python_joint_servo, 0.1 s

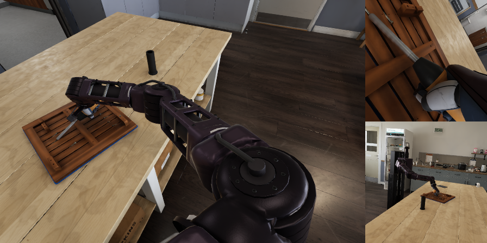R joints 67 26 -70 56 44 -63 22, 663 -206 780, -10 -25 -96, 99 9 -12, 0, tips 31 51 88, 17 31 69, 5 25 65, -7 21 62, -18 23 63. Torso joints 585. Base. Head -51 50. Camera 101 -62 1302, 41 -50 -77, -77 -63 0
arm.servo_j([1.178, 0.458, -1.217, 0.976, 0.767, -1.108, 0.392])
arm.gripper.move(0.000)
arm.move_thumb(0.031, 0.051, 0.088)
arm.move_index(0.017, 0.031, 0.069)
arm.move_middle(0.005, 0.025, 0.065)
arm.move_ring(-0.007, 0.021, 0.062)
arm.move_little(-0.018, 0.023, 0.063)
torso.move(0.585)
base.move(0.000, 0.000, 0.000)
head.move(-0.885, 0.873)

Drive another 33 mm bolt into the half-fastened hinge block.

arm.servo_j([1.178, 0.444, -1.219, 0.975, 0.761, -1.113, 0.397])
arm.move_thumb(0.028, 0.062, 0.081)
arm.move_index(0.017, 0.038, 0.044)
arm.move_middle(0.004, 0.038, 0.046)
arm.move_ring(-0.008, 0.035, 0.043)
arm.move_little(-0.019, 0.033, 0.037)
